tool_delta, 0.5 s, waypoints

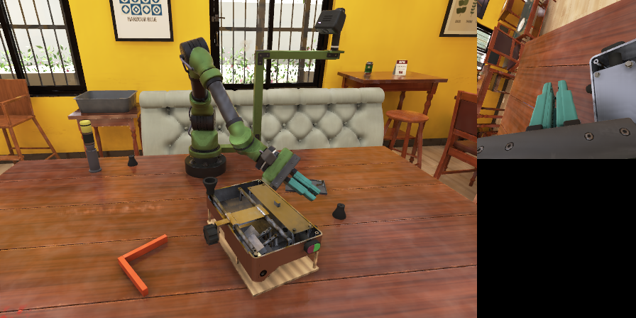R 184 365 599, 78 47 -42, -63 61 -48, 8. Camera 535, 0 42 91, 100 -1 0

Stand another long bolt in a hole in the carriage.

R586600466521507433492
